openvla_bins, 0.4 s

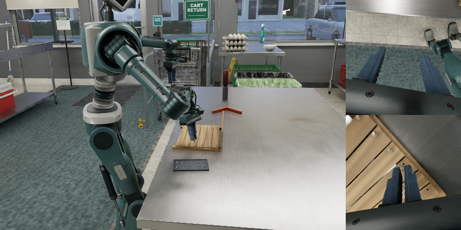R 97 106 1492, 18 97 18, -64 26 -73, 6. L -5 -207 1890, 2 95 31, -31 30 -90, 56. Base. Camera 631, -2 -95 -32

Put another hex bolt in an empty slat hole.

128 129 128 128 128 128 0 128 128 128 128 128 128 130 128 128 128
